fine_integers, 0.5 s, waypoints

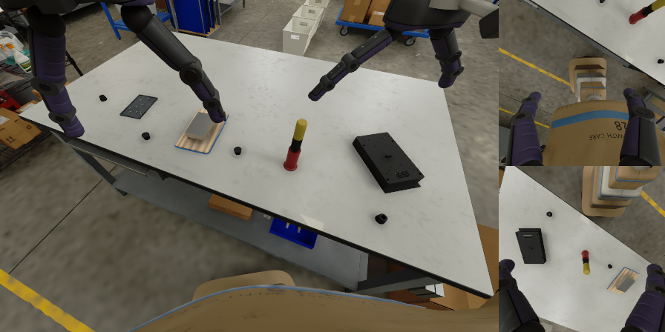R 330 -244 390, 0 0 -100, 0 100 0, 126, tips 0 -101 127, 0 102 129. L 275 72 434, 0 0 -100, 0 -100 0, 126, tips 0 75 146, 0 -74 147. Base. Head -8 54. Camera 95 -12 576, 58 -9 -81, -15 -99 0
32979,-24379,39006,2,31413,19,12610,0,-10132,12655,0,10187,12894,27475,7158,43380,31416,72,-15,12610,0,7457,14601,0,-7404,14655,0,0,0,-1467,9399

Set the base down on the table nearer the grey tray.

33559,-25707,37703,1,31416,12,12610,0,-8633,13654,0,7858,14404,27470,7156,43375,31414,71,-17,12610,0,7457,14601,0,-7404,14655,-18,-39,5,-1467,9399
